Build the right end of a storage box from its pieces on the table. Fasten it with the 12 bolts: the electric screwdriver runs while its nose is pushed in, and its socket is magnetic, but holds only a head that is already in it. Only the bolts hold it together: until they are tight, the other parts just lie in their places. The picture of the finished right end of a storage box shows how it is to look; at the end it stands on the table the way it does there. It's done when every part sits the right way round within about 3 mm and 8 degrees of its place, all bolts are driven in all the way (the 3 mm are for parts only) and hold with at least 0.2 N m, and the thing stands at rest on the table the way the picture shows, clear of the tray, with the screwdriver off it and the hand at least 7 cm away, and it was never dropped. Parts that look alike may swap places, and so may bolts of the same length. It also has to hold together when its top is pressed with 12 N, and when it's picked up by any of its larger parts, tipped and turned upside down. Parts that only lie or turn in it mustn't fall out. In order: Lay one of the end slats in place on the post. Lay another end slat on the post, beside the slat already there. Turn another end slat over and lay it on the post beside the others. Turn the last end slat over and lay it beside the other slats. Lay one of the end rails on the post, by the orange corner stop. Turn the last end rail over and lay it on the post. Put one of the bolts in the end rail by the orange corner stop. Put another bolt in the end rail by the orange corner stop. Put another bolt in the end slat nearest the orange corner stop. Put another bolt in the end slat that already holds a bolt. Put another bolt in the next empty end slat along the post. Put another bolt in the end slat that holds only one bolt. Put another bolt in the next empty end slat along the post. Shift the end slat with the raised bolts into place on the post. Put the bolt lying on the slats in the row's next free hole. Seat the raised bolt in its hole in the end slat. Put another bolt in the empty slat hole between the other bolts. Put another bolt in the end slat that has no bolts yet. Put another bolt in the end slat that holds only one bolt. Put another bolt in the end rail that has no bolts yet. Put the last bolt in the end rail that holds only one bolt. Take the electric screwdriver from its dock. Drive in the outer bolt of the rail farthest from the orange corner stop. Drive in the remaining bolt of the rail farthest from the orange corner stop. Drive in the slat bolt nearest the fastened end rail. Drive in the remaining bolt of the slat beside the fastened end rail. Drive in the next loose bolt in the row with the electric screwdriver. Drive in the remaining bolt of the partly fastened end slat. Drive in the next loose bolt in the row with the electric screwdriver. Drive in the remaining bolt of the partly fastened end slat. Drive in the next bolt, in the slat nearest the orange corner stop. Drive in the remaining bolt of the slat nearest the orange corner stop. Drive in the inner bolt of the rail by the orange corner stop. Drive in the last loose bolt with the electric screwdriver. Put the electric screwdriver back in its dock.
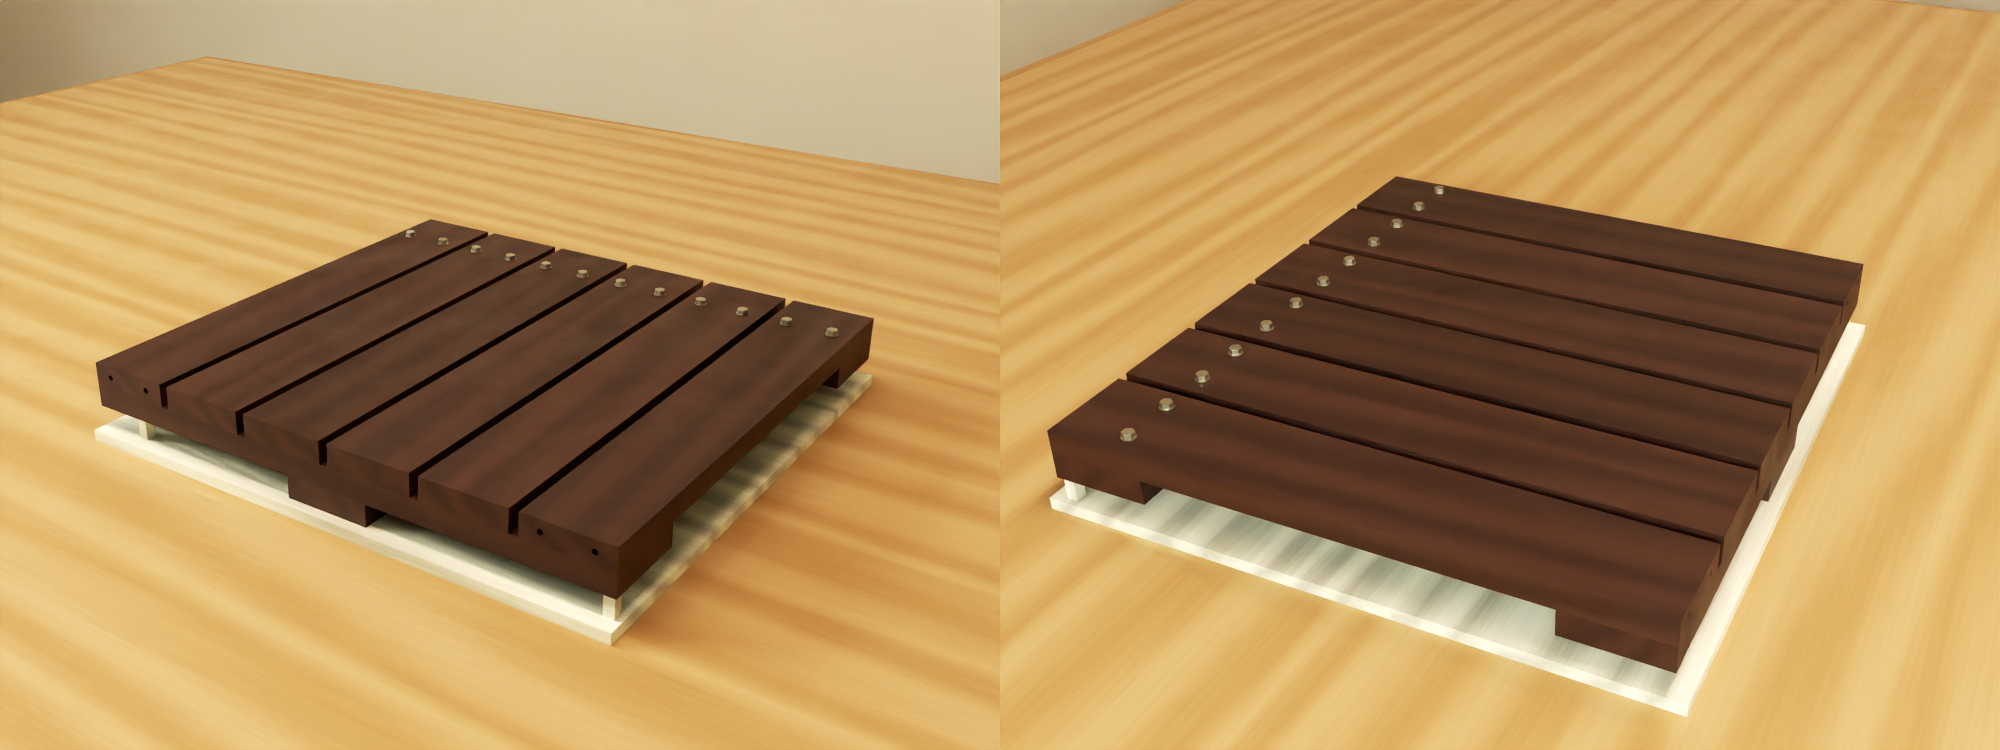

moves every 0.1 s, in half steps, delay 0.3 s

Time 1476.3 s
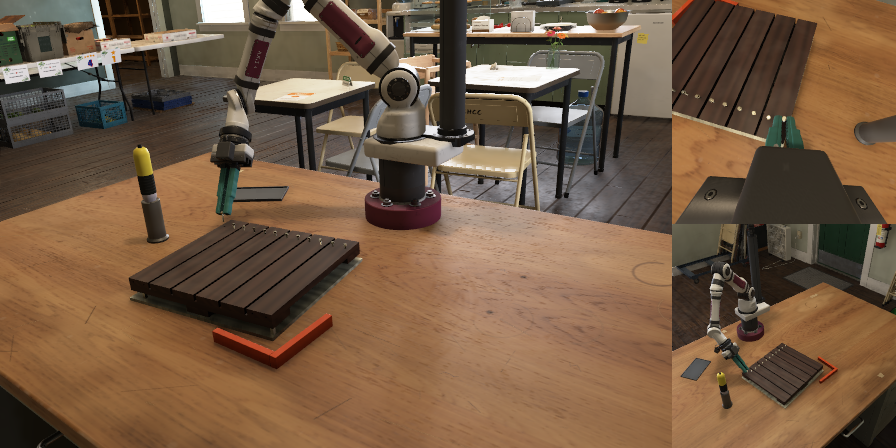C523 R435612539485578440404504529006

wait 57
R500502500
R500506500
R500506500
R500506500
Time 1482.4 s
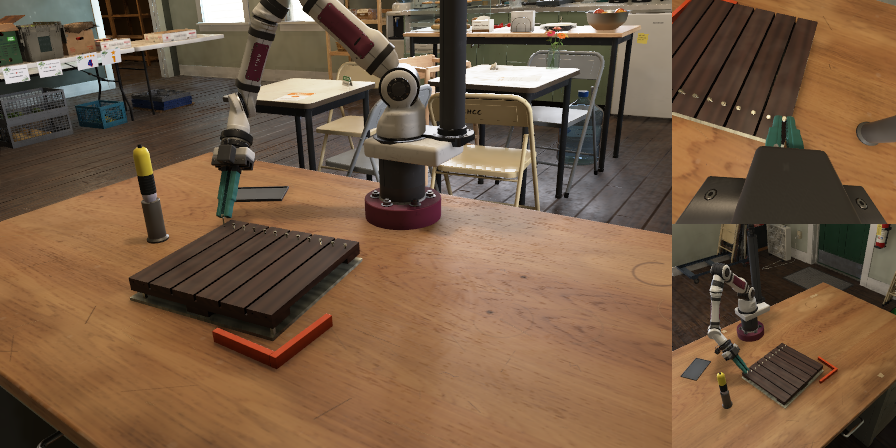C523 R435612539484578440404504529006

hold
R503502499
R501500498
R499500497
